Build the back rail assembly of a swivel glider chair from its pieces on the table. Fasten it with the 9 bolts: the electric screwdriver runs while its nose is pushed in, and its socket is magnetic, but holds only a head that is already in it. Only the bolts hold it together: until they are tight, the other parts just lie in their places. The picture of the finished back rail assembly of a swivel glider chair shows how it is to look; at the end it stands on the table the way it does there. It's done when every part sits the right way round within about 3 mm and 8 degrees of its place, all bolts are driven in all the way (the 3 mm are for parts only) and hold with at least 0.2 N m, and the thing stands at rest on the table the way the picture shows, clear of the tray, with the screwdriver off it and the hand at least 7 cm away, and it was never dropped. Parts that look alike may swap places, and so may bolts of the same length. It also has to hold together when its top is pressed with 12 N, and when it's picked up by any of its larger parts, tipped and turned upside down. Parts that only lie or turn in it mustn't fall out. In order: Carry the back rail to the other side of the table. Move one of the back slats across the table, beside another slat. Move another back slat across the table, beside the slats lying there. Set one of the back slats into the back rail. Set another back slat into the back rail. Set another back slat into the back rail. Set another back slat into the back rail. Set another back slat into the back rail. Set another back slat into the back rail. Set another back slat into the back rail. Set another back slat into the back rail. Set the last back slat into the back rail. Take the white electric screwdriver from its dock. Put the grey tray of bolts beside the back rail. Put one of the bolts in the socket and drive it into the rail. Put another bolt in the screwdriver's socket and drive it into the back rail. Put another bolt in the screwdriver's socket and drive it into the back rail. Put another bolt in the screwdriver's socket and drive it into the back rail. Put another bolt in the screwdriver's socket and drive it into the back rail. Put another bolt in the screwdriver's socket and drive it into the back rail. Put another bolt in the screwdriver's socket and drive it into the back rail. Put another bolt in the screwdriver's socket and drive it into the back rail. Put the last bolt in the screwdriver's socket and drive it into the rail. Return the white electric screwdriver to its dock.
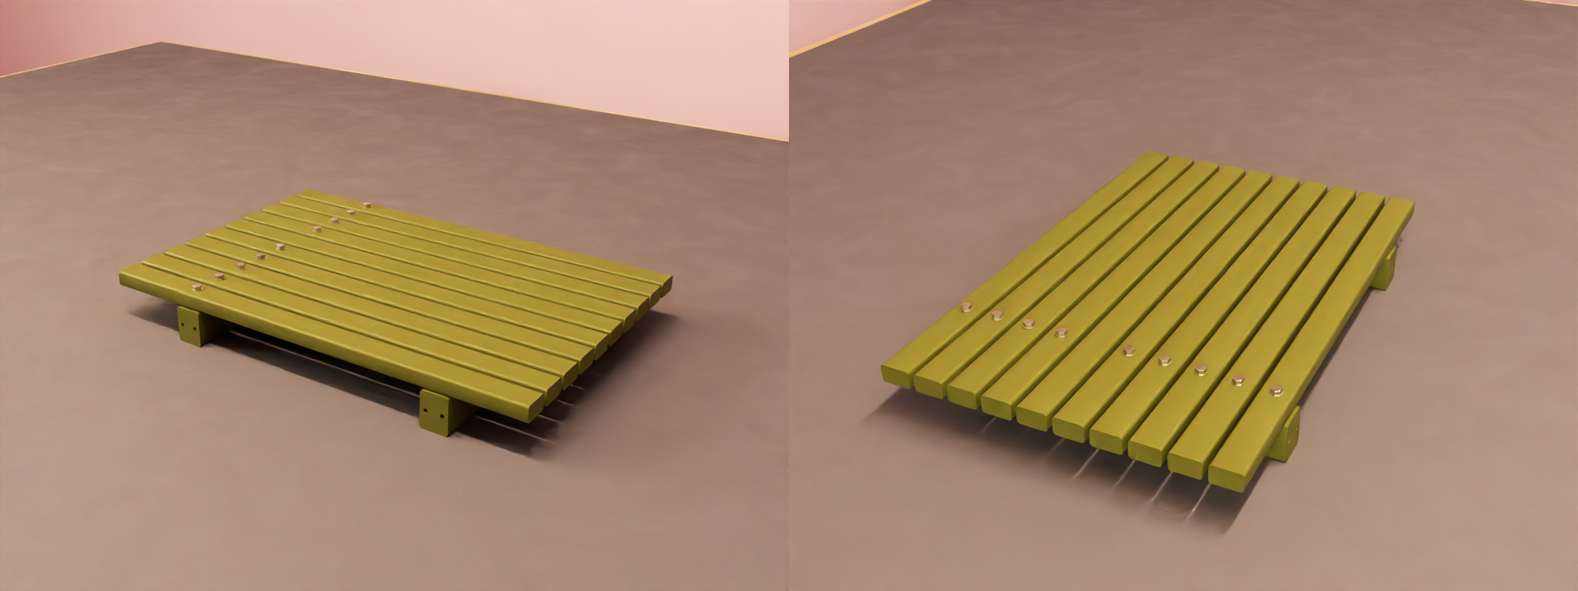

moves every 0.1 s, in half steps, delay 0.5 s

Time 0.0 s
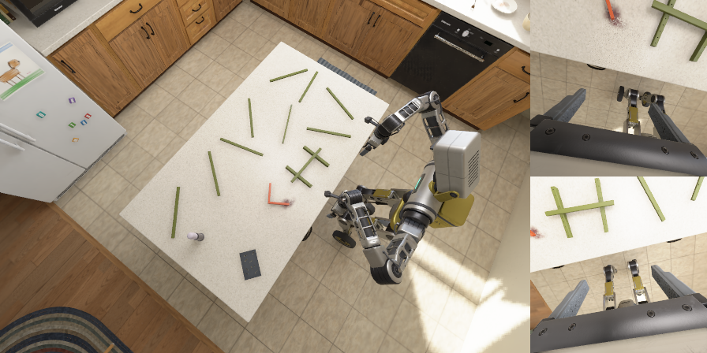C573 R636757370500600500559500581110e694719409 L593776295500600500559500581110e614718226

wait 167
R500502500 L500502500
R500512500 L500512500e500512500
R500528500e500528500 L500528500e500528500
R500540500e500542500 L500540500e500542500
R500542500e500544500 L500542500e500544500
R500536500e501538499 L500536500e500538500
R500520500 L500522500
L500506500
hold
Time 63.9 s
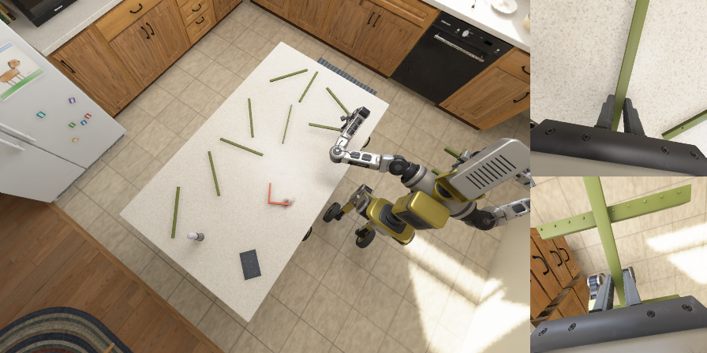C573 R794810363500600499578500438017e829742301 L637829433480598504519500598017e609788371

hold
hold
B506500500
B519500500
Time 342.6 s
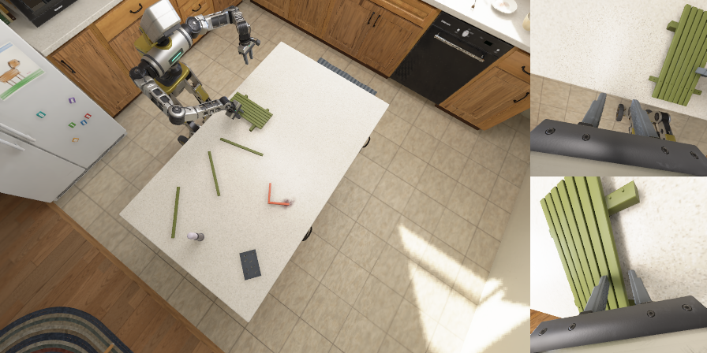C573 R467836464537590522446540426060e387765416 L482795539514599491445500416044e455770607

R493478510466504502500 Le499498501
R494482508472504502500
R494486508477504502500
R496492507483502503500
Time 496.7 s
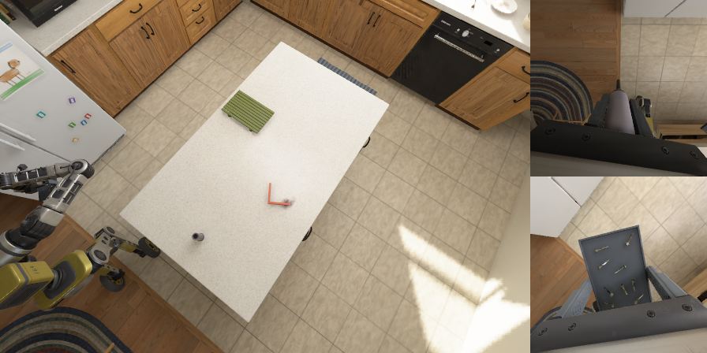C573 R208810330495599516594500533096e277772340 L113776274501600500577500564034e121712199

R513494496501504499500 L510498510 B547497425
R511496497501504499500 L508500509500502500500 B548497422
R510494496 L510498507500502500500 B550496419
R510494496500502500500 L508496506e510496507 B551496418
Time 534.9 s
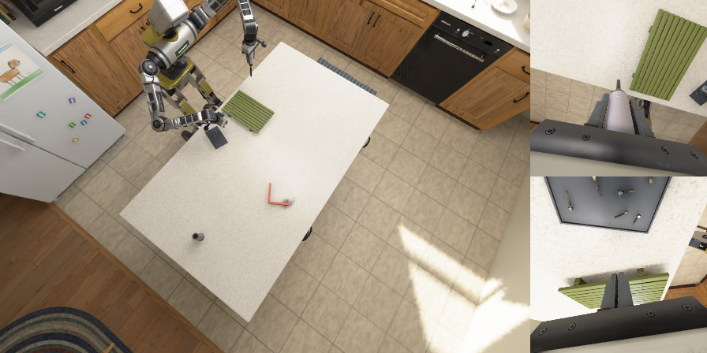C573 R446826448541582540422508563002e353798421 L483776517500600500446500416034e463715585

R543494584544504465500 L479510459499502501500
R541496574539504471500 L485516473499502501500
R536500560526502481500 L490520487e497502486
R533506546 L496520496
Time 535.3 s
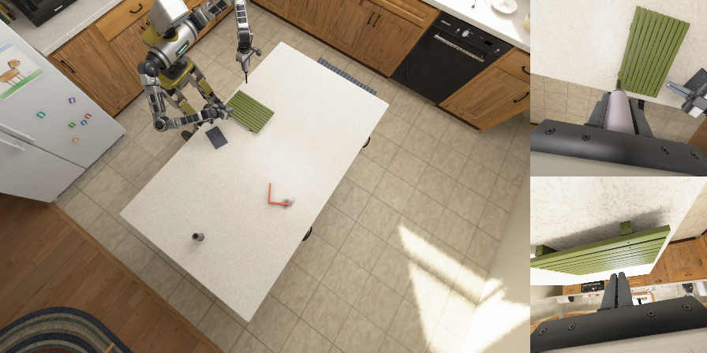C573 R456821470563549561428506569002e351811431 L476774501500600500442500419034e462714570

R526508533 L500512500
R519508523
R511504511
hold
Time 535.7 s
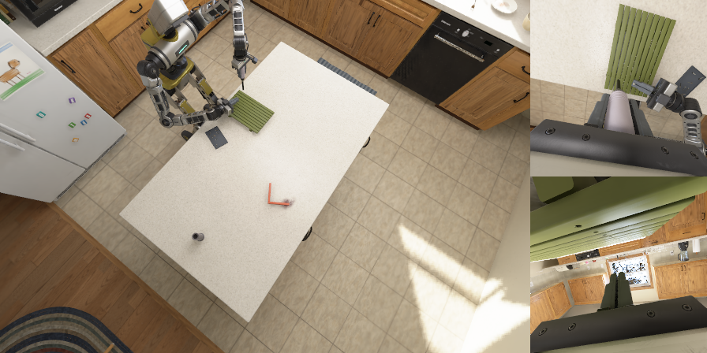C573 R465820487572512569431500572002e354823448 L472777493500600500441500420034e462715564

hold
hold
hold
R500500500
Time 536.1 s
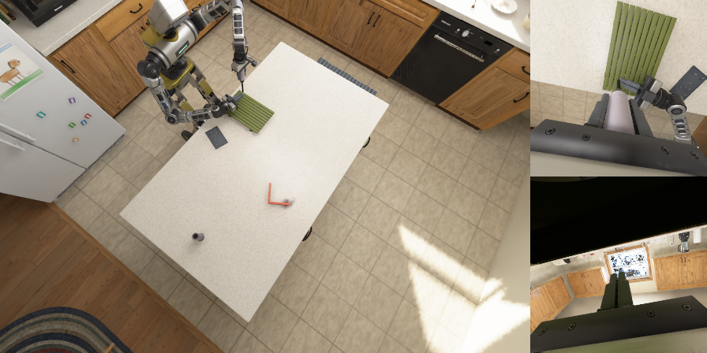C573 R470821494572509569431500572002e359824452 L472780492500600500441500420034e462716564

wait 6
L496506501
L490516504
L491520503
L496518501
L499512501
L499506501
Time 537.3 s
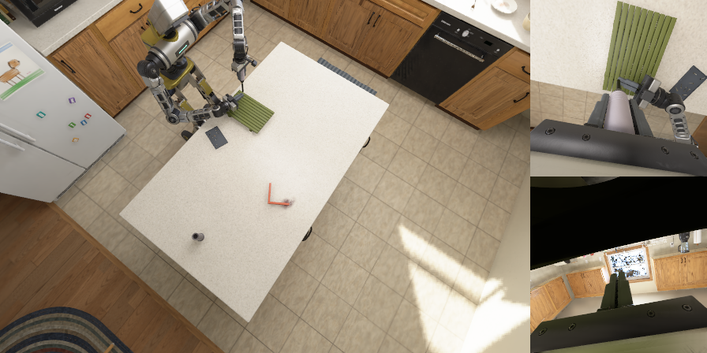C573 R470821494572510569431500572002e359824451 L472780493500600500441500420034e462716564

L500504500
L499506499
hold
L500504500
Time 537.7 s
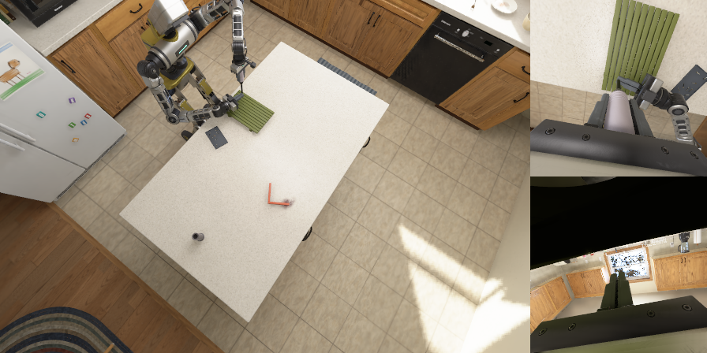C573 R470821494572510569431500572002e359824451 L470784493500600500441500420034e463717564

hold
hold
hold
hold
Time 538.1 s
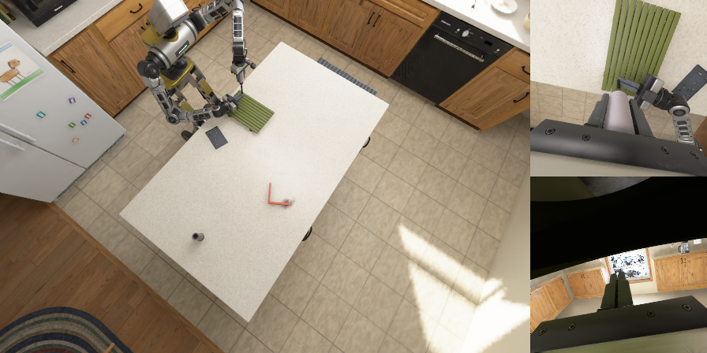C573 R470822494572510569431500572002e359824451 L470785493500600500441500420034e463717564

hold
L499506501
hold
L499506501
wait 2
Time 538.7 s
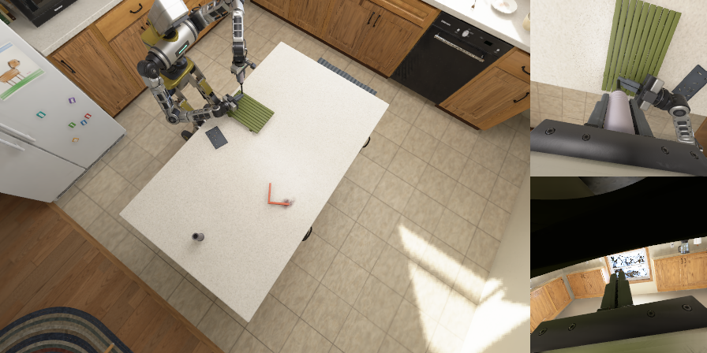C573 R470822494572510569431500572002e359824451 L470785493500600500441500420034e463717564

L500506500
hold
hold
L499508501
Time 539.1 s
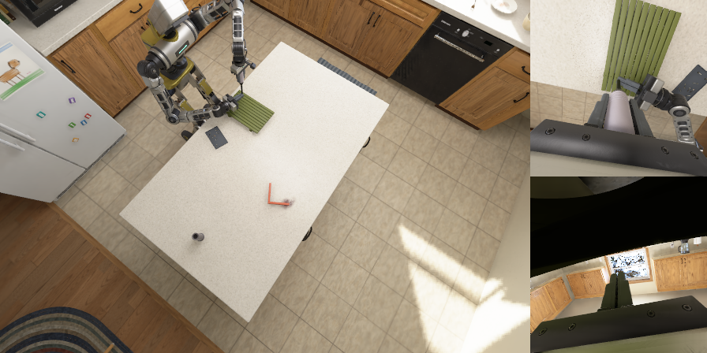C573 R470822494572510569431500572001e359824451 L470785493500600500441500420034e463717564

hold
hold
hold
hold
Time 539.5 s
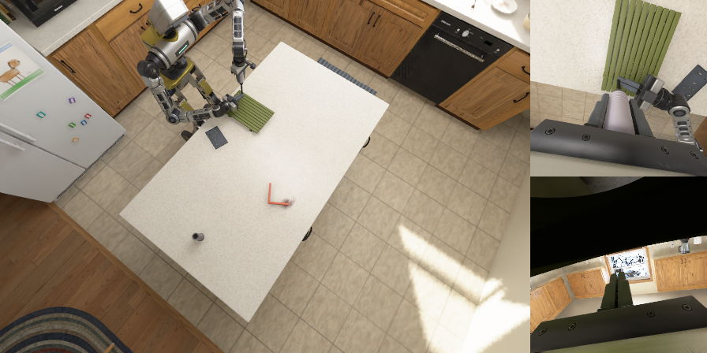C573 R470822494572510569431500572001e359824451 L470785493500600500441499420034e464717564

hold
hold
hold
hold
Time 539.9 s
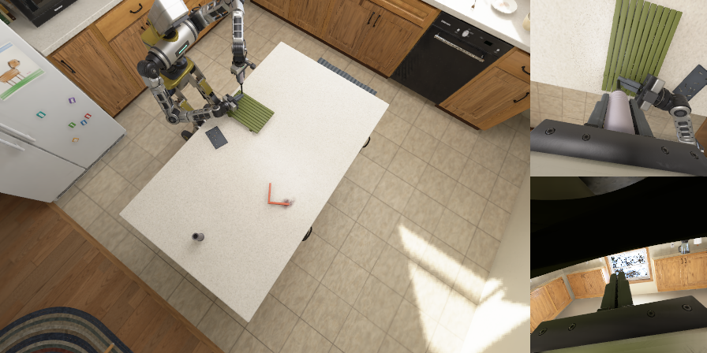C573 R470822494572510569431500572002e359824451 L470786493500600500441500420034e464717564

L500506500
hold
L500506500
L500506500
L500508500
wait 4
